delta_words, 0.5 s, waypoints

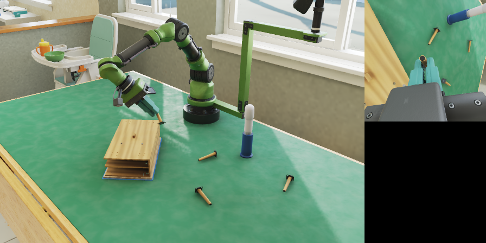R -101 528 1215, 66 74 9, 74 -64 -21, 8. Camera 717, 0 42 91, 100 0 0

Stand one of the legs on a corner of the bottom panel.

R left 90 down 6 away 78 tipaway 24 cw 35 tipright 2 close 8
